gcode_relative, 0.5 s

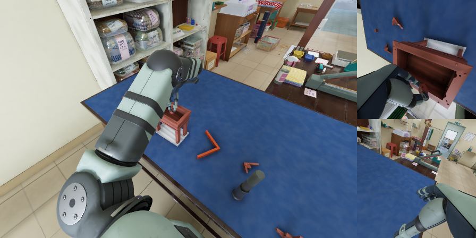R 522 -505 1083, 0 50 -87, 100 0 0, 81, tips 13 -10 103, 18 89 104, 3 89 105, -11 90 102. L 467 375 976, -53 -51 -68, 4 -82 58, 8, tips 12 -25 105, 13 -53 106, 6 -36 62, -8 -34 55. Base. Head 39 48. Camera 116 49 1443, 52 43 -74, 63 -77 0

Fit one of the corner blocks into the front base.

T2 G91 G1 X-1.4 Y-4.2 Z-33.2 A0.0 B0.0 C0.0 S4.4
